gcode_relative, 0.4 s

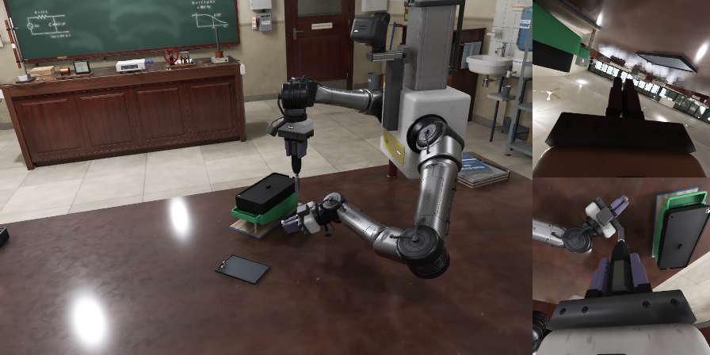R 456 174 341, 0 -1 -100, 78 -62 0, 29. L 492 199 96, 86 -25 -45, 16 96 -21, 4. Base. Camera 592 1327 779, -3 -91 -41, -100 6 -6

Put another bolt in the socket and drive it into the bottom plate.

T1 G91 G1 X-5.6 Y3.7 Z-23.5 A0.0 B0.0 C0.6 S0.3
T2 G91 G1 X-32.8 Y-9.9 Z6.0 A5.0 B-10.4 C-11.5 S6.4
